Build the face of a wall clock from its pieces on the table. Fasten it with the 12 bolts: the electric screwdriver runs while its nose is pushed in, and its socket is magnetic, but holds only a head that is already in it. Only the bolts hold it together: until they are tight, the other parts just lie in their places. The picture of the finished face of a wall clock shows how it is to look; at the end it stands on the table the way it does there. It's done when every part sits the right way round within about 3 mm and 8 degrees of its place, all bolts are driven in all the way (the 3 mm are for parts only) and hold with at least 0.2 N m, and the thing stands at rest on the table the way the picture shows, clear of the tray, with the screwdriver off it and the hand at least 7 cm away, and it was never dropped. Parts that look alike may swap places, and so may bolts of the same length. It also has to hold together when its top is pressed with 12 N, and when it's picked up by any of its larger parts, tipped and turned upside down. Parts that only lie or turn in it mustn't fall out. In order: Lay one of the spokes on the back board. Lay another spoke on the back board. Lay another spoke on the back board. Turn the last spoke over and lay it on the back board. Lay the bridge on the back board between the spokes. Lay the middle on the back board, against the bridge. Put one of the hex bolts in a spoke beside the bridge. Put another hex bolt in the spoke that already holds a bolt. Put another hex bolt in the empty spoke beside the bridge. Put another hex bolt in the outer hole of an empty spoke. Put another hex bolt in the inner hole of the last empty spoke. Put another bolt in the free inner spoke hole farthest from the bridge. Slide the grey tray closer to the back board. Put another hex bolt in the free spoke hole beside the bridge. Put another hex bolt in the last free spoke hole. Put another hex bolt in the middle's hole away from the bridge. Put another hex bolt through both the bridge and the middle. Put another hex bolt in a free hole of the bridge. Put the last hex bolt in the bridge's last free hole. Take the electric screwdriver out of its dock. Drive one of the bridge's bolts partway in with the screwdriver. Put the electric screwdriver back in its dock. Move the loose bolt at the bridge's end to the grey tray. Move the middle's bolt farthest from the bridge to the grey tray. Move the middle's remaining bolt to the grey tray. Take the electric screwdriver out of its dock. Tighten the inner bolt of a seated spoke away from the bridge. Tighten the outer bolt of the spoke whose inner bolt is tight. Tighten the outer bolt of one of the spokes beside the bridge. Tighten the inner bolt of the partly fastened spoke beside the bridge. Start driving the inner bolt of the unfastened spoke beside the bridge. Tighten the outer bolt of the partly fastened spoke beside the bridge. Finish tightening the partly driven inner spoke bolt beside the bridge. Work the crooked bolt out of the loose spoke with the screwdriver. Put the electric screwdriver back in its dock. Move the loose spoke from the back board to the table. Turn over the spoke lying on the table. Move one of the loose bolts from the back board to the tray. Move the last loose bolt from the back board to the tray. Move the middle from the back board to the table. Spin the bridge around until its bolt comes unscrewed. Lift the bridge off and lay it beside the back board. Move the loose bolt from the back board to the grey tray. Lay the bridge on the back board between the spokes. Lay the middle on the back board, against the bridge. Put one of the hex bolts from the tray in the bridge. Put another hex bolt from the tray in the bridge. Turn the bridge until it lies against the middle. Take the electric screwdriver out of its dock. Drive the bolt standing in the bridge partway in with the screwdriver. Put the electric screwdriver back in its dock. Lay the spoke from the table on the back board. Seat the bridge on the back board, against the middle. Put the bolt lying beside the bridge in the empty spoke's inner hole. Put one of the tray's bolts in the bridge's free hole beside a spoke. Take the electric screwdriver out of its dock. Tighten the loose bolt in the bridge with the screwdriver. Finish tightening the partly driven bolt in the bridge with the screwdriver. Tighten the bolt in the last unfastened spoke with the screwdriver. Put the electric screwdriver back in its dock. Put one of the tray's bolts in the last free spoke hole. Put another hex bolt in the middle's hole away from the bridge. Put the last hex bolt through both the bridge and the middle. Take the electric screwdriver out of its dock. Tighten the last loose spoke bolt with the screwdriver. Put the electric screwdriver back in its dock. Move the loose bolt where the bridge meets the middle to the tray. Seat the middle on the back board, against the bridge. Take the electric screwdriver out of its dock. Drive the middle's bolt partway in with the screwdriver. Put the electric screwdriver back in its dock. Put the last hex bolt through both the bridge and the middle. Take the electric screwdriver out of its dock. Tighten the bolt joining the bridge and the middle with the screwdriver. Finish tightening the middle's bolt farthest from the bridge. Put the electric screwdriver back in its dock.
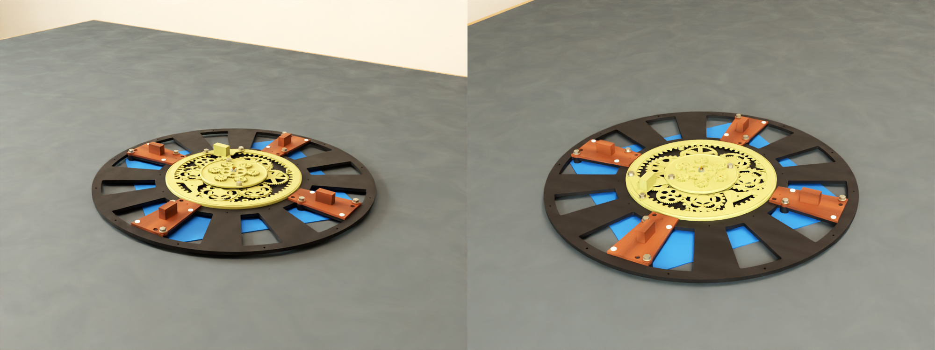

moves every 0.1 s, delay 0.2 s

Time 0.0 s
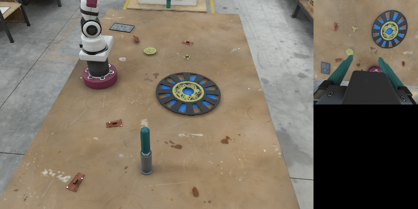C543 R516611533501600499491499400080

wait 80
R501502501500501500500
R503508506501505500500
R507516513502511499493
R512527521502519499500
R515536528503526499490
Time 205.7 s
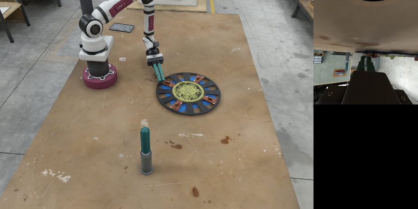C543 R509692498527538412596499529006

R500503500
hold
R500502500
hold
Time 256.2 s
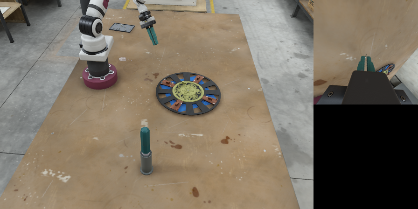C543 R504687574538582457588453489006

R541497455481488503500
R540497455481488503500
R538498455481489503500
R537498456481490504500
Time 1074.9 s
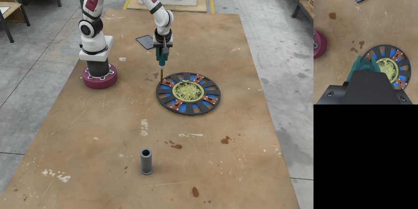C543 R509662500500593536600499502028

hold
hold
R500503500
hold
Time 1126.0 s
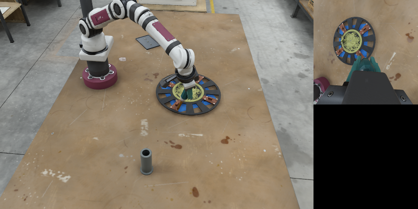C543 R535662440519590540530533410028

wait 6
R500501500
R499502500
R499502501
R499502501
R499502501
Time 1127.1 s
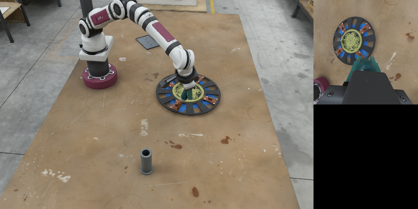C543 R535663440519590540530533411028

R499503501
R499504501
R500499500500500500500
hold
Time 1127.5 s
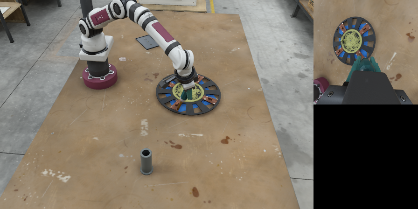C543 R534663440519590540530533411028

hold
hold
hold
hold
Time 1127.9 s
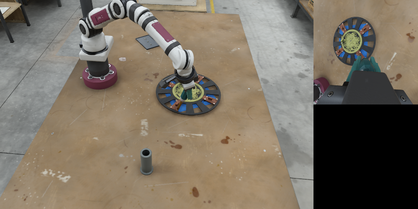C543 R535663440520590540530533411028

hold
hold
hold
hold
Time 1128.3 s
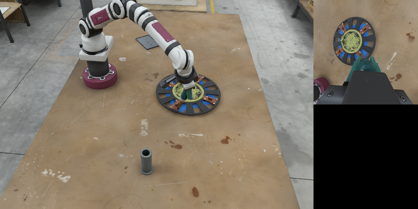C543 R535663440520590540530533411028

R500501500
hold
R499502500
R499503500
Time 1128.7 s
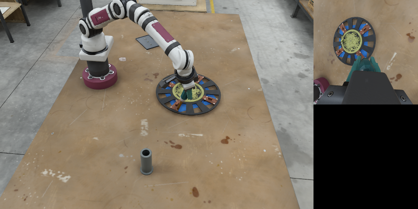C543 R535663440520589540530534411028

R499504501
R499504501
R499504501
R499502501
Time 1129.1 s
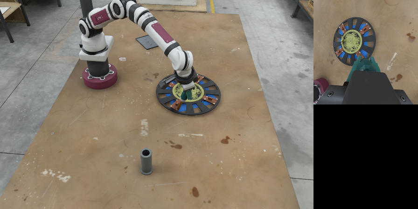C543 R535664440520589540530534411027

R499503501
hold
hold
hold
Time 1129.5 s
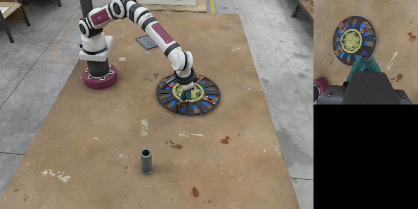C543 R534665441520590540530533411028

hold
hold
hold
hold
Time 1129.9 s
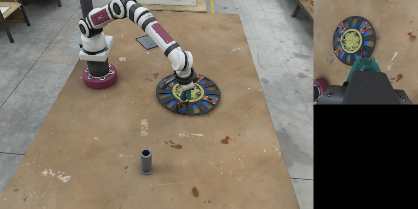C543 R534665441520590540530533411028

hold
hold
hold
R501500500500500501500
R502498499499500502500
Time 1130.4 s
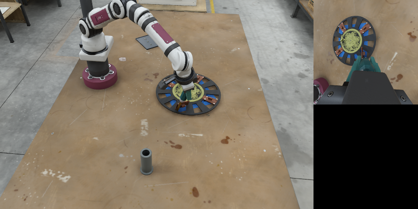C543 R534665441520590540530533411028

R501497502497501501500
R499496505495501498500
R497496507494500496500
R496496507493500496500
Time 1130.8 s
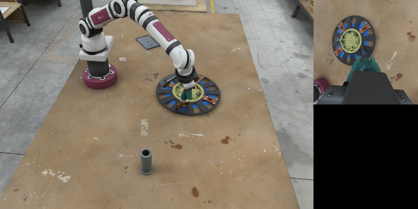C543 R535664441518591538529532410028

R495496508493500497500
R495496508493500497500
R495497508493499497500
R496497508493499497500
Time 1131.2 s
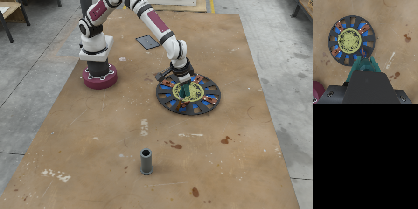C543 R533663444524593529530521407028

R496497508494500496500
R495498508494500496500
R495498509493500497500
R495498509493500497500
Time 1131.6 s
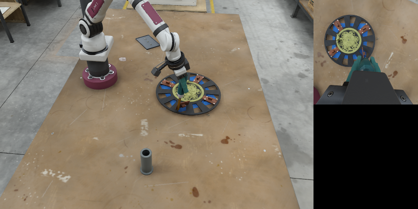C543 R531662448530594518531508405028

R496499506495500498500
hold
hold
R500501501
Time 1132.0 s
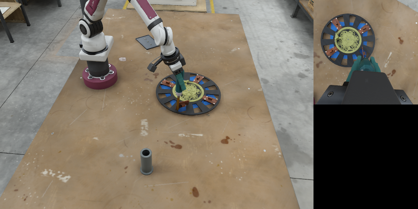C543 R529662451534593510531499405028

hold
R500502500
hold
hold
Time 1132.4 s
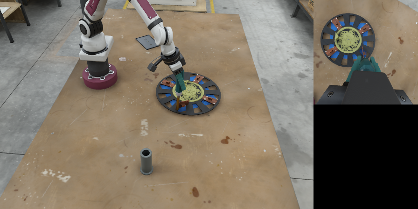C543 R529662451534594510532499405028

R500502500
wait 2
R500502501
hold
R500503500
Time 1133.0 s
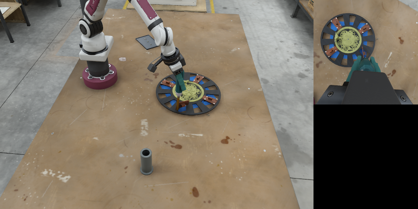C543 R529662451534594510532499405028

hold
hold
hold
hold
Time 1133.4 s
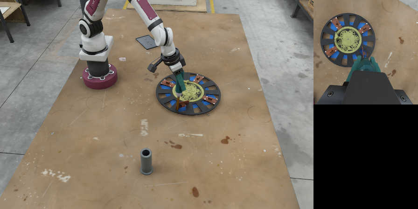C543 R529663451534594510532499405028

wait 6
R500501501
R500500501
R500499500
R500498500
hold
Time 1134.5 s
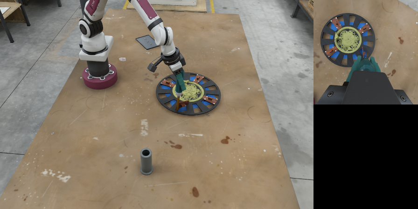C543 R529662451534594510532499405028

hold
hold
hold
hold
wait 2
